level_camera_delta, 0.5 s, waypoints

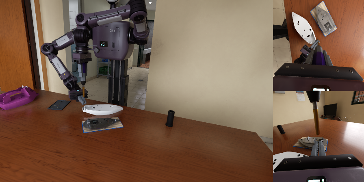R -291 394 863, 61 19 -77, -78 0 -62, 3. L -289 218 857, 0 100 0, -28 0 -96, 29. Base. Camera 493, 3 32 95, 100 -8 0

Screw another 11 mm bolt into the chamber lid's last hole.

R500500500500500500503 L505522497500500500471 B500500500
